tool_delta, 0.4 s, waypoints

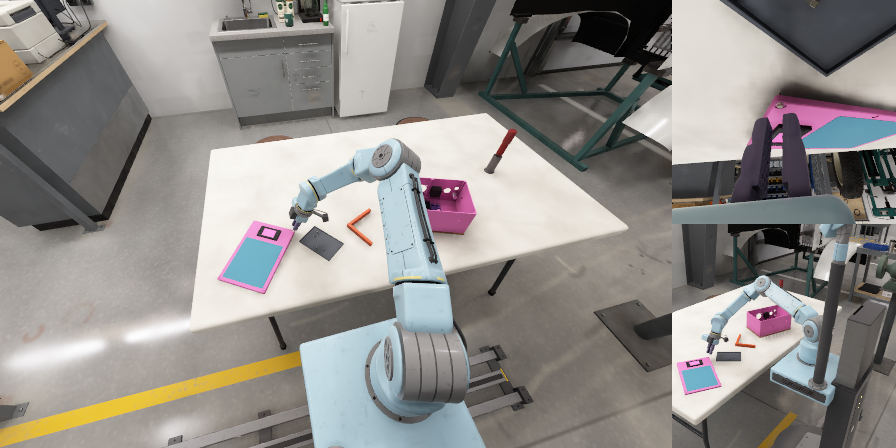R -157 755 598, -41 91 -7, 27 5 -96, 11. Base. Camera 1567, 0 78 63, 100 0 0

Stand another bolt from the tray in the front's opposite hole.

R495500485500502500500 B500500500
